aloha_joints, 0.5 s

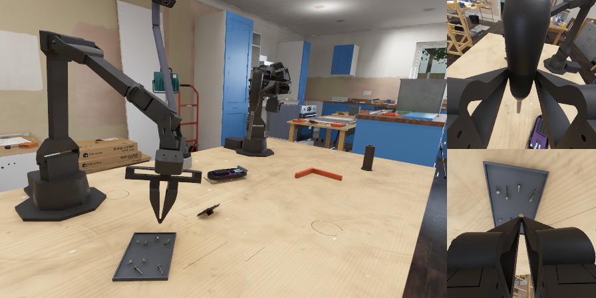R joints 19 7 113 -17 58 61, 424 -402 71, 13 -22 -97, 56 82 -11, 2. L joints 43 7 88 68 45 107, 359 9 324, 5 -94 -33, -99 -8 8, 32. Camera 836 -689 337, -64 74 -23, 75 66 4
[0.751, 0.122, 1.540, 1.185, 0.784, 1.874, 0.48, 0.324, 0.125, 1.971, -0.303, 1.011, 1.067, 0.03]

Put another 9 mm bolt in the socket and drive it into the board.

[0.751, 0.121, 1.540, 1.185, 0.784, 1.874, 0.41, 0.525, 0.011, 2.089, -0.438, 1.087, 0.652, 0.00]
